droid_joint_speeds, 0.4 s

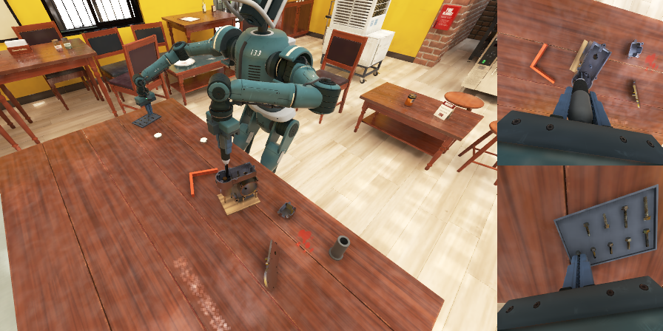R joints 57 68 -79 61 -91 68 -110, 434 -567 15, -1 1 -100, 98 21 0, 3. L joints 104 55 -94 95 -81 97 -140, 477 294 287, 0 0 -100, 0 100 0, 30. Torso joints 393. Base. Camera 806 777 766, -48 -53 -70, -74 67 1

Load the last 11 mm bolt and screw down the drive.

[0.00, 0.00, 0.00, 0.00, 0.00, 0.00, 0.00, 1.00, -0.01, 0.00, 0.00, 0.00, -0.01, -0.01, 0.00, 1.00, 0.000, 0.000, 0.000, 0.000]
